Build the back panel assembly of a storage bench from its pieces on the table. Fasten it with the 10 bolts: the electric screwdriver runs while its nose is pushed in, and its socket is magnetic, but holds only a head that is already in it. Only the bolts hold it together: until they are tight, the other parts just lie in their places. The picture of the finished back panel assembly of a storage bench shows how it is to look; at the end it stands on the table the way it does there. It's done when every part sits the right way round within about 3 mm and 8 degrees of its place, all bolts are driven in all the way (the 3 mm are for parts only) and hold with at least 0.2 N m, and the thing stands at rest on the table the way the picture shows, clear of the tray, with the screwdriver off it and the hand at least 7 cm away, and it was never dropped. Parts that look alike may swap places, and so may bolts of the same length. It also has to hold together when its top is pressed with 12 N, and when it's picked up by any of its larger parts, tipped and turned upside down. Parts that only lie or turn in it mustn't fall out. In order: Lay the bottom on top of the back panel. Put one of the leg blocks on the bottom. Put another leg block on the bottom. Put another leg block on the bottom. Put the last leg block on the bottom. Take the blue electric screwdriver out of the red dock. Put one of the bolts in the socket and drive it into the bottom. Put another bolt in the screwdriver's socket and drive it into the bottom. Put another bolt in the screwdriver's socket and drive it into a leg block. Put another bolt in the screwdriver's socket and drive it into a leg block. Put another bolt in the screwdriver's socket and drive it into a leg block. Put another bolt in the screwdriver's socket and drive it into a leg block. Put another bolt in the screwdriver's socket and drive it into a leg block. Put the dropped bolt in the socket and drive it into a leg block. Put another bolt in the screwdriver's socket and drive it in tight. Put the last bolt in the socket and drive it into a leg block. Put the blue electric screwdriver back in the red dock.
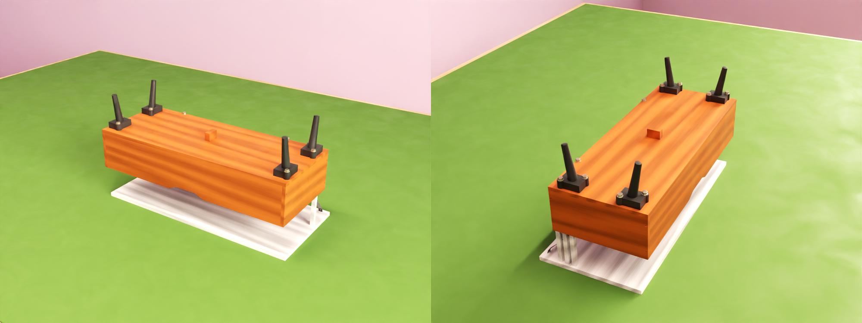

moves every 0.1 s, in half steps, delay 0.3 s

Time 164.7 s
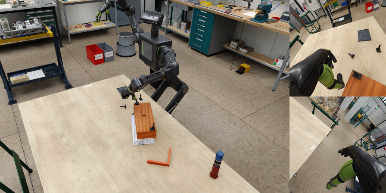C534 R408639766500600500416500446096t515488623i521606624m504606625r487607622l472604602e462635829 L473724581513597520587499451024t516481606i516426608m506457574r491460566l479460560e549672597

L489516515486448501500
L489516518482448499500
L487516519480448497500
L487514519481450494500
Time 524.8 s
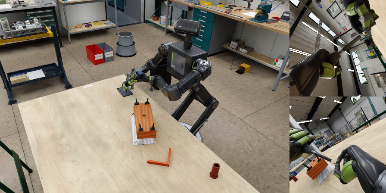C534 R472742639549517414417478449000t518540606i520552608m507545563r490543556l478542551e519738748 L473709622420494440556529423000t516457624i517447623m506458579r490462576l477464573e548698562

R502490496
R503492498
hold
hold
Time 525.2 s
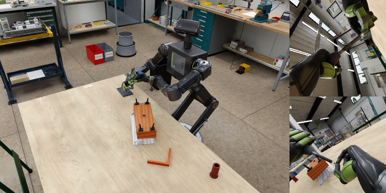C534 R472741638549517414417478449000t518540606i520552608m507545563r490543556l478542551e518737748 L473709622420494440556529423000t516457624i517447623m506458579r490462576l477464573e548698562

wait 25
Rt501505497
R503496498t501509495i501492495m500500501r500500501l501499501
R505496497t502513492i502488492
R506496499
R506496499t502513492i501486491m500501499r500500499l500500499
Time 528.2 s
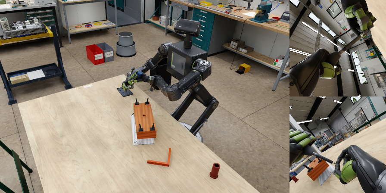C534 R472740638549517414417478449000t518540606i520552608m507545563r490543556l478542551e518737748 L473709622420494440556529423000t516457624i517447623m506458579r490462576l477464573e548698562

R503494498
R503494498
R503494498t503514491
hold
